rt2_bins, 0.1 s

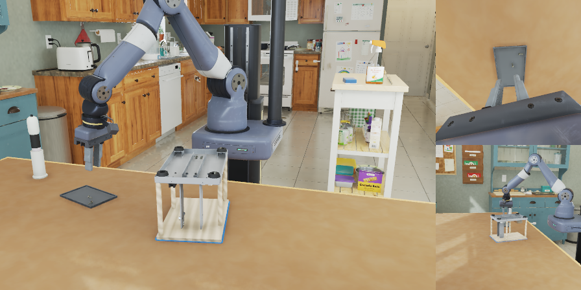R 473 -287 105, -3 -16 -99, 100 -8 -1, 26. Base. Camera 1422 394 484, -92 -29 -28, -30 95 0

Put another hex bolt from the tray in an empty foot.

0 130 124 116 136 127 126 191 128 128 128
